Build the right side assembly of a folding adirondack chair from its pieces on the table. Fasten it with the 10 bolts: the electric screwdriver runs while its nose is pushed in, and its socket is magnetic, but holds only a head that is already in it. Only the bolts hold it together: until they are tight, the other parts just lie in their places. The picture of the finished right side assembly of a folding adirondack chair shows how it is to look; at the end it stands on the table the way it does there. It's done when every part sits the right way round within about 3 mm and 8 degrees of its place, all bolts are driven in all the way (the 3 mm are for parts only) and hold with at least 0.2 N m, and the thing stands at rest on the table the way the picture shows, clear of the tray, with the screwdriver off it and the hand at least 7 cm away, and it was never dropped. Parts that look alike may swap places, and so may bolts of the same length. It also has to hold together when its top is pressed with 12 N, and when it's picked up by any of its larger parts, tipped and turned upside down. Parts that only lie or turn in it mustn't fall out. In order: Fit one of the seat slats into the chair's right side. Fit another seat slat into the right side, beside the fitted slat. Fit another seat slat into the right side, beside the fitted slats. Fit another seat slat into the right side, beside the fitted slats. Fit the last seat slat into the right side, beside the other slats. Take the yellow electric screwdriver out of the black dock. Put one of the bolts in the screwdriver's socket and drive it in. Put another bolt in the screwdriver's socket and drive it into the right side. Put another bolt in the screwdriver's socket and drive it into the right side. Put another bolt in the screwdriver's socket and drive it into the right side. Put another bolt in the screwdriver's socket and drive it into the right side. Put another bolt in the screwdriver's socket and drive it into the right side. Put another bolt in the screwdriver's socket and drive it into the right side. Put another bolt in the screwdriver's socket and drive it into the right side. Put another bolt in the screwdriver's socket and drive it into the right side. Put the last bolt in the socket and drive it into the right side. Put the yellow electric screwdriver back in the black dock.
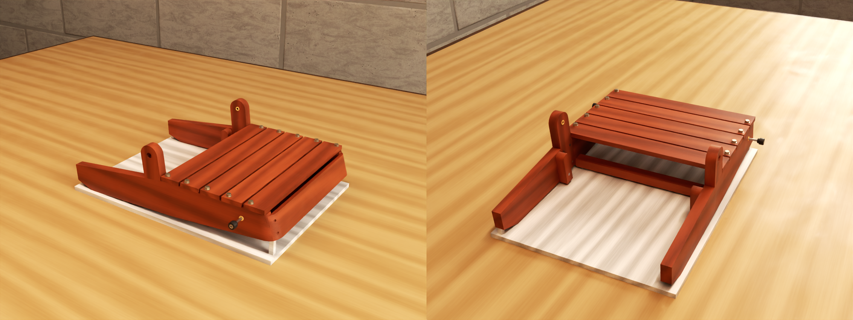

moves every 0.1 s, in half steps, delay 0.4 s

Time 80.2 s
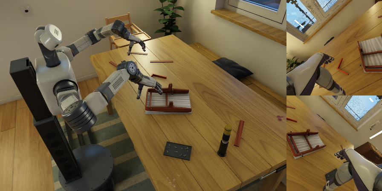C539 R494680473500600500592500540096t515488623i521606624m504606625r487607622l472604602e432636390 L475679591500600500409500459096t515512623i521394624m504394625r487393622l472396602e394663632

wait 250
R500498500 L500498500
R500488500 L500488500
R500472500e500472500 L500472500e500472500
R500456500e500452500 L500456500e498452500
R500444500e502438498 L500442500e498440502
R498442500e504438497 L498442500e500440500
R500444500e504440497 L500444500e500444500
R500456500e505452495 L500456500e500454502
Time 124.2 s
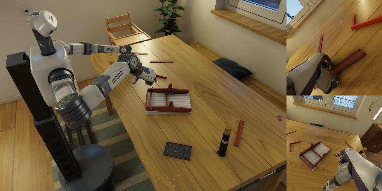C539 R490664480480589541597514518072t515488623i515605624m506543574r490540566l478539560e431625386 L465762671500600500401500483013t517472606i518434607m506455563r490457556l478458550e373687633

R523478527574548577500e501556492
R532476523575548585500
R540478518576548591500
R549484512578548600500
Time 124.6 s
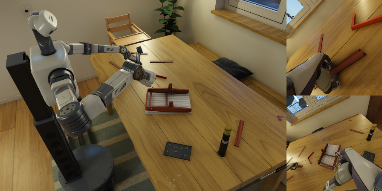C539 R490661487471554579590543503072t515488623i515605624m506543574r490540566l478539560e430634383 L465762671500600500401500483013t517472606i518434607m506455563r490457556l478458550e373686633

R556492507579544606500e511566504
R562504506580540614500e514564510 Le506496497
R566518505581536618500
R564536507580532622500
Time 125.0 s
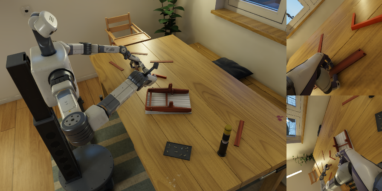C539 R496654493490493599554583512072t515488623i515605624m506543574r490540566l478539560e431645382 L465762671500600500401500483013t517472606i518434607m506455563r490457556l478458550e373687634

R563550514581528628500e522562523
R558566521579524633500
R550580530578520635500
R540590542576516635500
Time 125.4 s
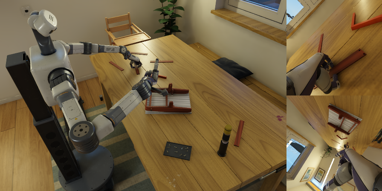C539 R509652493540453579494584553072t515488623i515605624m506543574r490540566l478539560e433659384 L465762671500600500401500483013t517472606i518434607m506455563r490457556l478458550e373686634

R531596552576516637500
R524598561574516638500
R517596564570518636500
R511594567566522637500e539536552
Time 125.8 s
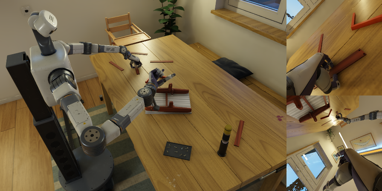C539 R522665495586479546457517588072t515488623i515605624m506543574r490540566l478539560e439671389 L465762671500600500401500483013t517472606i518434607m506455563r490457556l478458550e373686634

R507588566560528636500
R504578562555532635500e540522556
R500570561551536633500e538514556
R495558554542540627500e538508554
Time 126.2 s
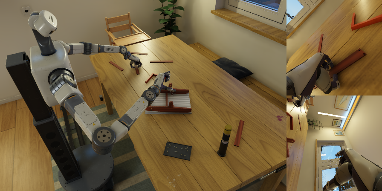C539 R527687506581542542489441580072t515488623i515605624m506543574r490540566l478539560e446681399 L465762671500600500401500483013t517472606i518434607m506455563r490457556l478458550e373686634

R488548549533540620500e535504553
R483536543525538613500
R476524541520536606500e531494550
R468516540513532601500
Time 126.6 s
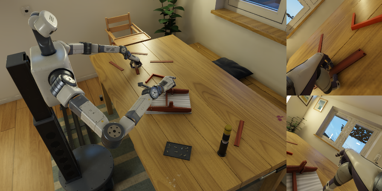C539 R526704519531578555565441548072t515488623i515605624m506543574r490540566l478539560e453686410 L465762671500600500401500483013t517472606i518434607m506455563r490457556l478458550e373686634

R462506537508528594500e529486542
R455500536504524586500
R455490532499522579500e524486536
R454484528496516574500
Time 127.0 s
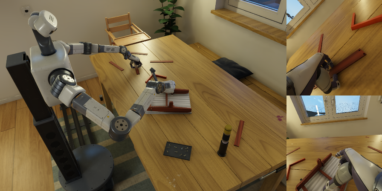C539 R520712528485571569598503519072t515488623i515605624m506543574r490540566l478539560e460687420 L465762671500600500401500483013t517472606i518434607m506455563r490457556l478458550e373686634

R456482526493512566500e520484535
R457480521494510558500
R461478519492508550500
R466478514493504542500e512488524
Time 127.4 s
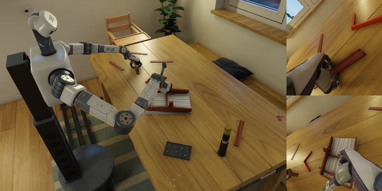C539 R510711535460550577580560503072t515488623i515605624m506543574r490540566l478539560e465685428 L465762671500600500401500483013t517472606i518434607m506455563r490457556l478458550e373686634

R470480513492502536500
R475484510493502530500
R481488507493500521500
R490492504496500515500
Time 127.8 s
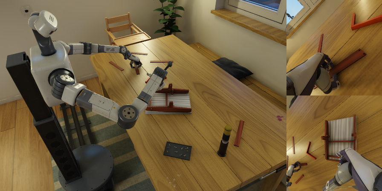C539 R501706539448534579549587494072t515488623i515605624m506543574r490540566l478539560e468682434 L465762671500600500401500483013t517472606i518434607m506455563r490457556l478458550e373686634

R496496503497500509500
hold
hold
R500502502
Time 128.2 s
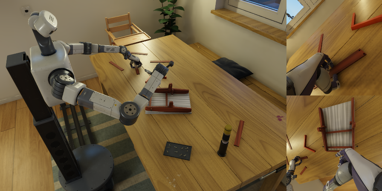C539 R495702541443527578530595489072t515488623i515605624m506543574r490540566l478539560e470681438 L465762671500600500401500483013t517472606i518434607m506455563r490457556l478458550e373686634

hold
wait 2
Rt500506502i500488502
R503504506500502502500t500512501i500483498
R502508512501504506500i500484496
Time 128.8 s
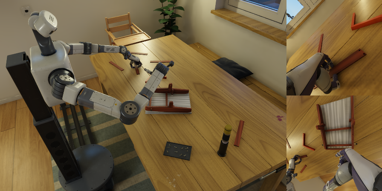C539 R494701541442525578526596488072t515488623i515605624m506543574r490540566l478539560e470681439 L465762671500600500401500483013t517472606i518434607m506455563r490457556l478458550e373686634

R501512520504508510500t500511499i500487487
R500518526505512515500t500509495i501488485
R502524534507516519500t500511488i501490488
R501528540508518523500t501512484i501497495
R499528545508518525500t500510487i500498499
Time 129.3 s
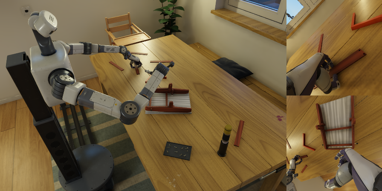C539 R494702543443523579524596488051t515499624i515587621m506543574r490540566l478539560e470681439 L465762671500600500401500483013t517472606i518434607m506455563r490457556l478458550e373686634

R499528545508518525500t499503500i500496499
R499524541508516521500t499505503i501490497m500500497r500500498l501501498
R499520533505514517500t500511501i502487496r500500497l501500497e494514513
R501514520504510511500t501513497i502490496m501500497r500500497l501500497
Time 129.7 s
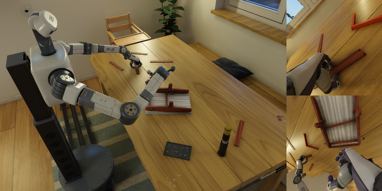C539 R494706550450512586509599491030t516514611i516576608m506543574r490540566l478539560e469685443 L465762671500600500401500483013t517472606i518434607m506455563r490457556l478458550e373686634

R500510512t501508495i501496499m501500497r500500497l501500497
R501506506500502502500t501494496i498511504m500500502r500500502l500500502
Ri498512504m500500504r500500502l500500502
hold
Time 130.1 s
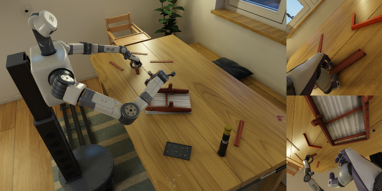C539 R494710557458502591495600496016t515523611i518565605m506543572r490540564l479539557e467690447 L465762671500600500401500483013t517472606i518434607m506455563r490457556l478458550e373686634

R500500502r500500502l500500502
R500502502500500502500
Rl500500501
hold
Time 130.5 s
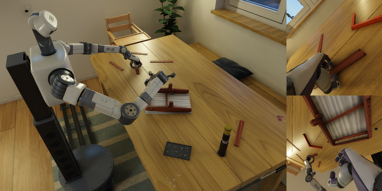C539 R494711558459500591493600496022t517521607i517573607m506543574r490540565l479539558e467691448 L465762671500600500401500483013t517472606i518434607m506455563r490457556l478458550e373686634

R502502502
hold
hold
hold
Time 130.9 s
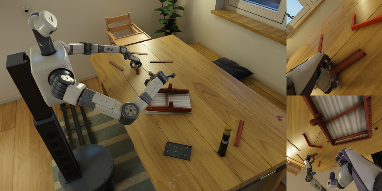C539 R494711558459500591492600497024t517520606i517574607m507543574r490540566l479539560e467691448 L465762671500600500401500483013t517472606i518434607m506455563r490457556l478458550e373686634

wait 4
L502504500
L502502500t499493497
L502492498
L502482498
L500470500t500493497
R500500500 L500462498i501508497
L501460494496498501500
L506462487492494503500
L508466474489490508500
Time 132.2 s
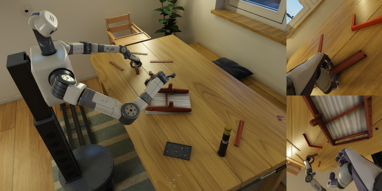C539 R495711558459500591492600497024t517520606i517574607m507543574r490540566l479539560e467691448 L465761671500600500401500483012t516472606i518434607m506455563r490457556l478458550e372685634

L509470460484484511500
L513472447478480514500
L516476440474476515500
L518474438472474517500
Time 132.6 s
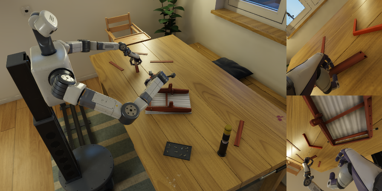C539 R494711558459500591492600497024t517520606i517574607m507543574r490540566l479539560e467691448 L466753669499600498402499481012t515472606i517434607m506455563r490457556l478458550e370682637

L516476437472474517500e524484498
L516474437472474517500
L514476437472474517500
L514474437472474517500
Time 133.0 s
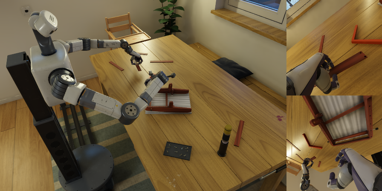C539 R494711558459500591492600497024t517520606i517574607m507543574r490540566l479539560e467691448 L468748659492598484405487470012t515472606i517434607m506455563r490457556l478458550e372679637

L516474437472474517500
L517474434470474517500
R500500500 L516476437470474517500
L516476438472476517500
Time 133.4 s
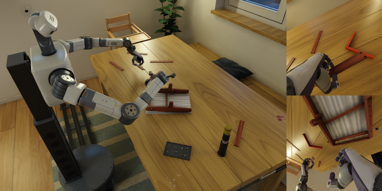C539 R494711558459500591492600497024t517520606i517574607m507543574r490540566l479539560e467691448 L470742646486592464415470457012t515472606i517434607m506455563r490457556l478458550e377677636

L516476438472476517500
L515476435472474517500t501493497e521494490
L513478433472474517500
L513478433472474517500
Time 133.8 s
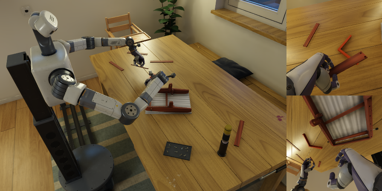C539 R495711558459500591492600497024t517520606i517574607m507543574r490540566l479539560e467691448 L474737632484581444428452451012t515472606i517434607m506455563r490457556l478458550e382676634

L513478433472474517500
L511478435472474517500
L509478436472474515500
L509478436472474515500
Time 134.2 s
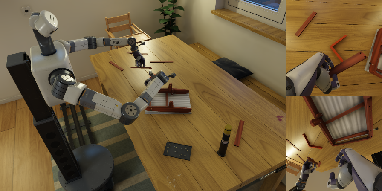C539 R495711558459500591492600497024t517520606i517574607m507543574r490540566l479539560e467691448 L477732619488567427443435450012t516472606i517434607m506455563r490457556l478458550e386675633

L511478435472474517500
L513478435472474517500
L513478433472474517500e505506493
L511480431470474517500
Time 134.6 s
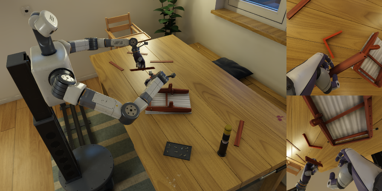C539 R495711558459500591492600497024t517520606i517574607m507543574r490540566l479539560e467691448 L479727605495551414460420455012t516472606i517434607m506455563r490457556l478458550e388677631

L509480434472476517500
L509478436472474515500
L511474433472474515500
L511476431472474515500
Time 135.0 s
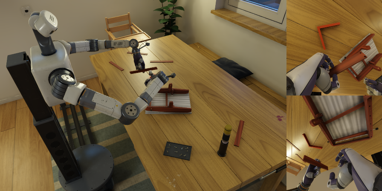C539 R495711558459500591492600497024t517520606i517574607m507543574r490540566l479539560e467691448 L482722592507534406477409465012t516472606i517434607m506455563r490457556l478458550e389679629

L511476431472476517500
L507480436474476515500
L505482446478480514500e497510496
L504486461483484509500
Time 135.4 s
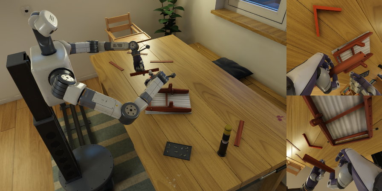C539 R494711558459500591492600497024t517520606i517574607m507543574r490540566l479539560e467691448 L485716578522517404493402481012t516472606i517434607m506455563r490457556l478458550e389682628

L504490473489490506500
L504498485494494503500
hold
hold
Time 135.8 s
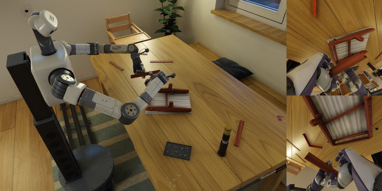C539 R495711558459500591492600497024t517520606i517574607m507543574r490540566l479539560e467691448 L487712566536504407505400498012t516472606i517434607m506455563r490457556l478458550e389685626

hold
hold
hold
hold
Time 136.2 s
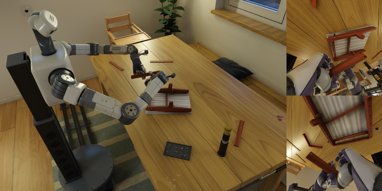C539 R495711558459500591492600497024t517520606i517574607m507543574r490540566l479539560e467691448 L488710562541500409508400503012t516472606i517434607m506455563r490457556l478458550e389686626

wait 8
Lt501494497
hold
hold
hold
hold
hold
hold
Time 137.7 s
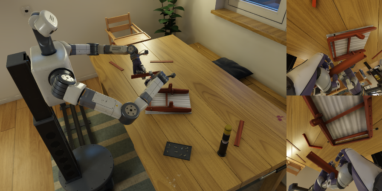C539 R494711558459500591492600497024t517520606i517574607m507543574r490540566l479539560e467691448 L488710562541500409508400503012t516472606i517434607m506455563r490457556l478458550e389686626

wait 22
R500500502500502500500
R497500505
R493500509500506500500
R489500516500508498500
R488498522500510498500
R486498527502512498500
R487500529502512500500
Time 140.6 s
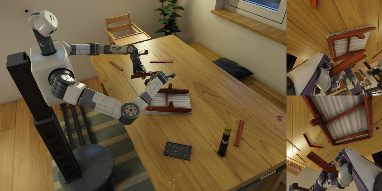C539 R494711559460500592492600497024t517520606i517574607m507543574r490540566l479539560e467691448 L488710562541500409508400503012t516472606i517434607m506455563r490457556l478458550e389686626

R487502529 Li502508496
R490500524500504500500
R495500517
R497500509
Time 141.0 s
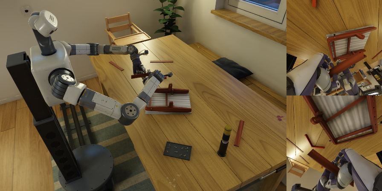C539 R492711564467500594493600498024t517520606i517574607m507543574r490540566l479539560e466692448 L488710562541500409508400503012t516472606i517434607m506455563r490457556l478458550e389686626

hold
hold
Ri500499500
Rt500503499i500497499m500500499r500500499l500500499
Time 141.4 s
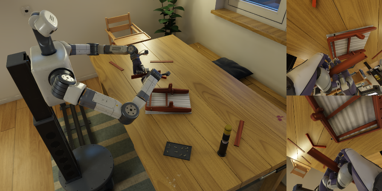C539 R490711568470500595493600498024t517520606i517574607m507543574r490540566l479539560e466693450 L488710562541500409508400503012t516472606i518434607m506455563r490457556l478458550e389686626

Rt500506499i501494498m500500497r500500497l501500497
Rt500508498i501492498
Rt500507499i501493499m500500497r500500497l501501497
Rt500505499m500500497r500500497l501500497
R498500500t500502500m500500497r500500497
Rt501504499i501496499m500500497r500500497l500500498
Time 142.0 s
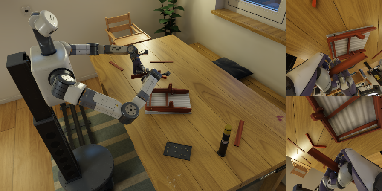C539 R490711568470500595493600498020t517522606i517571606m507543573r490540565l479539559e466693451 L488710562541500409508400503012t516472606i518434607m506455563r490457556l478458550e389686626

Rm500500497r500500497l500500498
Rt501507499i501494499m500500497
Rt500507498i500493498m500500497r499501498l500501498
Rm500500497
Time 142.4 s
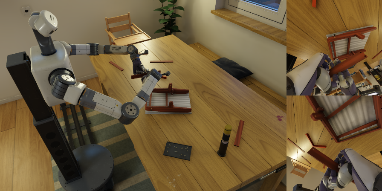C539 R490711568470500595493600498012t517527605i518566606m507543569r491540561l480539555e466693451 L488710562541500409508400503012t517472606i518434607m506455563r490457556l478458550e389686626

Rt500508498i501493498m500501498
R500500500m500501498r500501499l500501499
Rm500501499
Rm500501499r500501499l500501499
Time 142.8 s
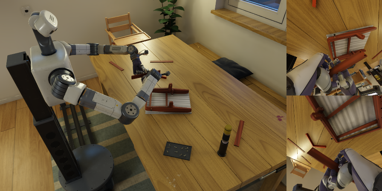C539 R490711568470500595493600498011t517528606i518565607m507543566r491540558l479539553e466693450 L488710562541500409508400503012t517472606i518434607m506455563r490457556l478458550e389686626

Rr500501499
Lt500497499i500504498
Rr500502499 Lt501500500i500501500
Lt500502500i500498500
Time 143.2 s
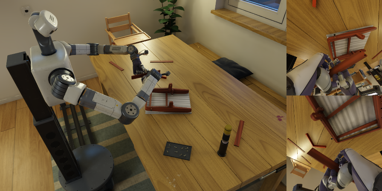C539 R490711568470500595493600498012t517528606i518565607m507545563r490541557l478541551e466693450 L488710562541500409508400503012t517472606i518434607m506455563r490457556l478458550e389686626

Lt499505500i500496500
Lt499510501i499490500m500501503r500501502l500501501
Lt498509501i498490500m500501507r500504504l501502505
Lt499506500i498494500m500502507r500501505l500501504
Lt500502499m500500506r500501503l501502504
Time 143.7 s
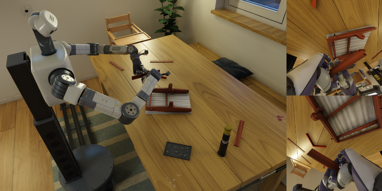C539 R490711568470500595493600498012t517528606i518565607m507545563r490543556l478541551e466693450 L488710562541500409508400503014t517473606i518433607m506455563r490457556l478458550e389686626

Lm500500505r500499504l500501504
Lt501500500l501501504
L498500502r500499503l500500503
L499498504r500500502
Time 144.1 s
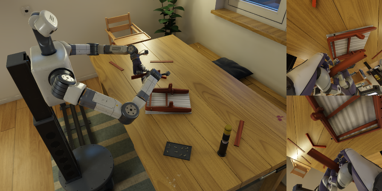C539 R490711568470500595493600498012t517528606i518565607m507545563r490543556l478541551e466693450 L488710562541500409508400503028t515483607i516423607m506457570r490459560l478460555e389686626

L496498511l500500501
L493500519r500501501
L488502526r500501501
L485500531
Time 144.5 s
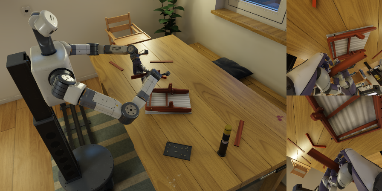C539 R490711568470500595493600498012t517528606i518565607m507545563r490543556l478541551e466693450 L488710562541500409508400503028t516483606i516423607m506457574r490458564l479461559e389686626

L485498531
L489500530
L492500524
L494500515
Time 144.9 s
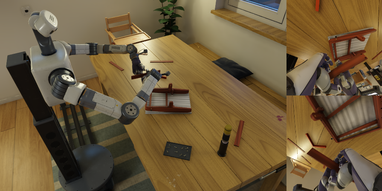C539 R490711568470500595493600498012t517528606i518565607m507545563r490543556l478541551e466693450 L486710566541500409508400503028t516483607i516423607m506457574r490459565l479461559e387686627

L495500509
hold
hold
hold
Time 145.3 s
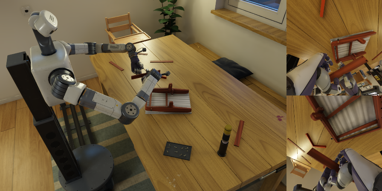C539 R490711568470500595493600498012t517528606i518565607m507545563r490543556l478541551e466693450 L484710572541500409508400503028t516483607i516423607m506457574r490460566l479461559e384685629

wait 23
Rt501507497
hold
hold
hold
hold
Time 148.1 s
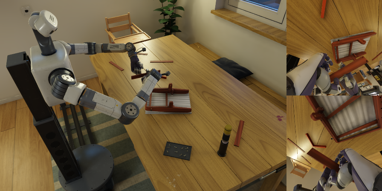C539 R490711568470500595493600498012t517528606i518565607m507545563r490543556l478541551e466693450 L484710572541500409508400503028t516483607i516423607m506457574r490460566l479461559e383685630

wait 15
Ri501492497
hold
hold
hold
hold
hold
hold
hold
hold
hold
hold
R502500500498500498500 L500500500502502498500
R506502497495498495500 L502502500504504497500
R511504494492494489500 L502504500507510495500
R517506491489488486500 L502506500511514492500
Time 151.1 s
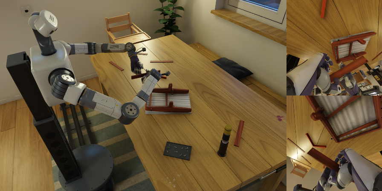C539 R490711568470500595493600498012t517529606i518565607m507545563r490543556l478541551e466693450 L484710572541500409508400503028t516483607i516423607m506457574r490460566l479461559e383685630

R520506488484484480500 L504508499516518487500
R524508486482482475500 L504510499521522482500
R526508485479482471500 L504510497523526482500
R528510485479480469500 L504510497523528482500
